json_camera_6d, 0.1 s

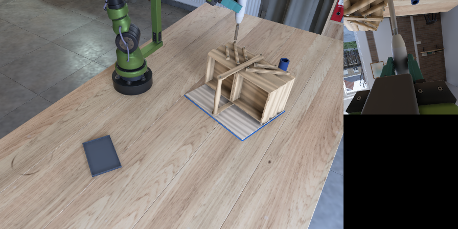R 243 -394 1056, 86 51 4, 36 -64 68, 33. Camera 1533, 1 -72 -69
{"arm": {"position": [0.243, -0.394, 1.056], "rotation": [-0.374, 0.567, 0.734, 0.356, -0.643, 0.678], "gripper": 0.033}}

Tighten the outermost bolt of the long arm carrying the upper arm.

{"arm": {"position": [0.243, -0.394, 1.055], "rotation": [-0.372, 0.567, 0.734, 0.358, -0.642, 0.678], "gripper": 0.000}}
